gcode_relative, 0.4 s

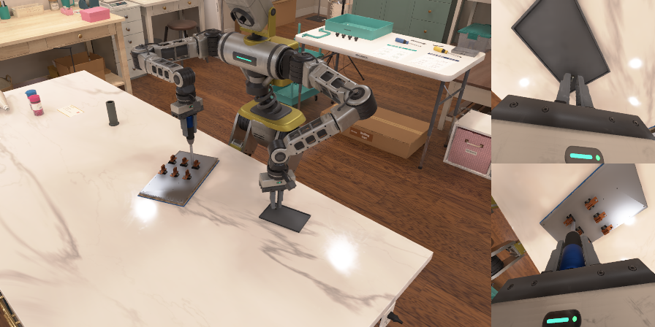R 366 -43 934, 0 2 -100, 100 -5 0, 31. L 342 353 787, 0 0 -100, 82 -58 0, 12. Base. Camera 1246 1035 1683, -62 -56 -54, -67 74 0

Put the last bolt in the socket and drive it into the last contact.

T1 G91 G1 X-0.6 Y-0.7 Z-1.8 A0.0 B0.0 C0.0 S0.0
T2 G91 G1 X-2.8 Y-3.7 Z2.9 A-5.1 B4.2 C-0.2 S11.6
